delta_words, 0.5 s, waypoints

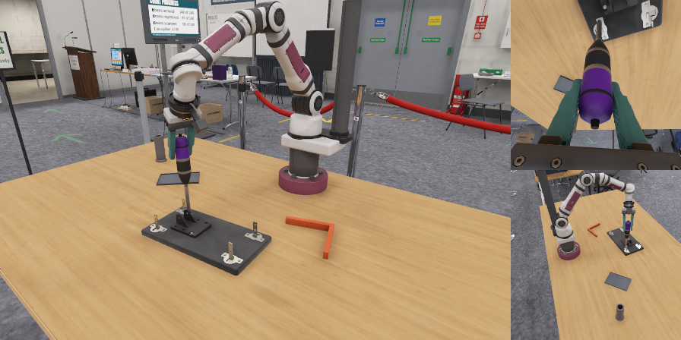R -198 272 794, -21 90 39, -84 4 -54, 36. Camera 1232, 0 38 93, 100 0 0

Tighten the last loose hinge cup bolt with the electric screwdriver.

R right 1 down 8 tipaway 0 close 10
